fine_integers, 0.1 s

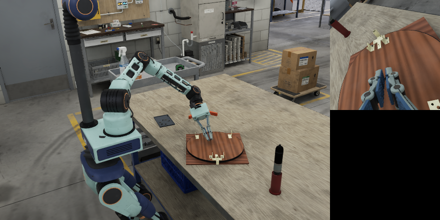R 483 -66 816, -15 -80 -57, -85 40 -33, 6. Base. Camera -314 -1274 1635, 38 83 -41, 90 -44 -6
48272,-6616,81619,10987,-20989,9661,565,0,0,0

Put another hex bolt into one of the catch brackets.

46618,-8529,82017,8559,-24452,9433,34,4,-1,0
